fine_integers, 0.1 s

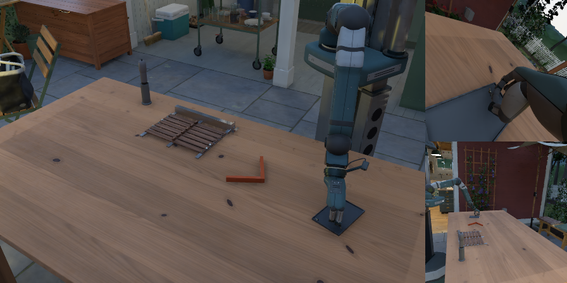R 483 470 11, -2 8 -100, 75 66 4, 0, tips 18 39 106, 20 51 108, 7 45 63. Base. Camera 1239 1015 880, -43 -71 -55, -85 52 -1
48307,46959,1133,-12760,-28155,-960,0,1788,3884,10606,2034,5095,10799,665,4498,6273,0,0,0

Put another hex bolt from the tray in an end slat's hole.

48309,46968,1422,-12785,-28162,-952,0,1835,4271,10417,2039,4652,10494,668,4500,6263,-2,1,2
